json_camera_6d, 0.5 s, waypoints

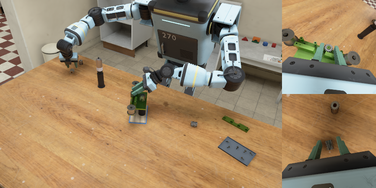R -473 -194 1552, -5 45 89, 100 -1 6, 45. L -35 -15 1194, -81 49 34, -5 -62 78, 31. Base. Camera 861, 3 -79 -61
{"right": {"position": [-0.473, -0.194, 1.552], "rotation": [-0.039, -0.891, 0.452, 0.998, -0.012, 0.062], "gripper": 0.045}, "left": {"position": [-0.035, -0.015, 1.194], "rotation": [-0.590, -0.614, -0.524, -0.049, -0.621, 0.783], "gripper": 0.031}, "base": [0.000, 0.000, 0.000]}

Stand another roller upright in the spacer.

{"right": {"position": [-0.475, -0.184, 1.541], "rotation": [-0.043, -0.916, 0.399, 0.997, -0.017, 0.070], "gripper": 0.043}, "left": {"position": [-0.034, -0.014, 1.194], "rotation": [-0.592, -0.614, -0.522, -0.049, -0.619, 0.784], "gripper": 0.031}, "base": [0.000, 0.000, 0.000]}
